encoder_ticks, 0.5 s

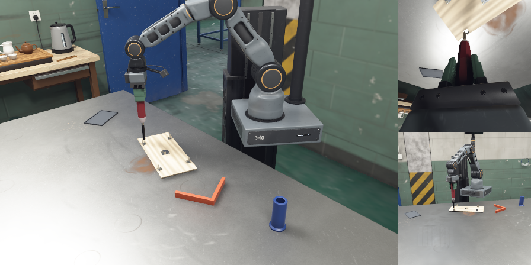R joints 92 28 92 0 59 1, 47 -488 977, 0 0 -100, 100 -5 0, 28. Torso joints 480. Base. Camera 1313 -375 1477, -88 8 -47, 9 100 -2
3090,2366,3098,2051,2722,2061,28,480,0,0,2048

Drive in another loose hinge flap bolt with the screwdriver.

3089,2372,3107,2052,2708,2062,0,480,0,0,2048
